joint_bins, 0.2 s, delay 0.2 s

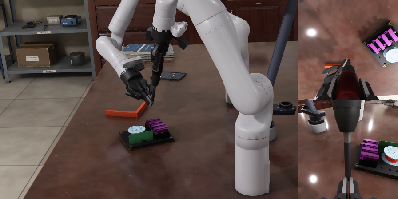R joints -11 59 -13 91 -29 77 151, 400 -164 840, -57 63 -52, 75 67 -1, 1. L joints 25 29 -50 94 35 54 -69, 347 -108 1004, 19 -22 -96, 30 94 -16, 38. Camera 175 1571 1524, 12 -92 -36, -99 -10 -7

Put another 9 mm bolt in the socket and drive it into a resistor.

128 128 128 128 128 128 128 0 128 127 128 129 129 127 128 83
